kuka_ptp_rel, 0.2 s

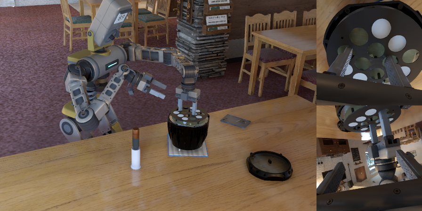R joints 62 41 -50 138 35 -83 -127, 453 -76 299, 82 38 -42, -42 91 0, 100. L joints 94 3 -88 53 91 -95 139, 546 8 182, 1 1 -100, 100 -4 1, 64. Torso joints 351. Base. Camera 1179 -1481 991, -42 79 -44, 88 48 2

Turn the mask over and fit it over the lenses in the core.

R: PTP_REL {A1 -0.31, A2 0.10, A3 -0.14, A4 0.11, A5 -0.34, A6 0.18, A7 0.04}
L: PTP_REL {A1 -0.38, A2 0.06, A3 0.05, A4 0.18, A5 -0.32, A6 0.21, A7 0.10}
L: GRIP(53.7)
SET_torso({t1 1.9})
